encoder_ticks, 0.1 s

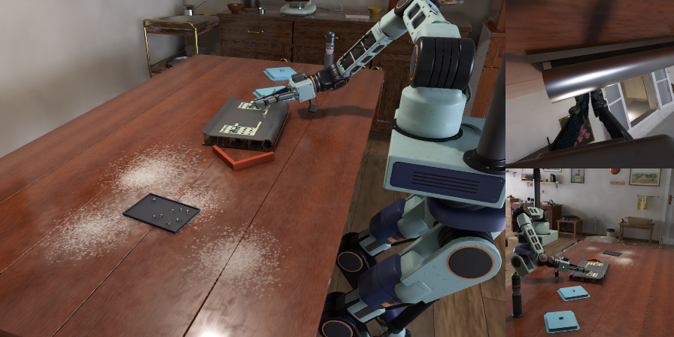R joints 83 77 36 81 49 54 43, 539 -343 55, 83 48 -28, -50 87 1, 7. Torso joints 308. Base. Camera 107 933 554, 30 -82 -49, -94 -34 0
2997,2919,2456,2969,2605,2667,2534,7,308,0,0,2048

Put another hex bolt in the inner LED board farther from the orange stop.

2997,2918,2456,2970,2605,2666,2534,10,308,0,0,2048
